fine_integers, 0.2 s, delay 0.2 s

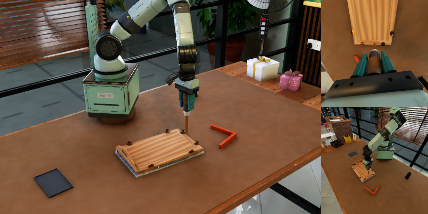R 373 -208 183, 1 0 -100, -77 64 -1, 37. Camera 485 -1601 875, -14 88 -45, 99 15 -2
37283,-20835,18253,-13257,28375,-65,3736

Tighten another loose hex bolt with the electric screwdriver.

35970,-18724,16848,-13045,28510,99,2755
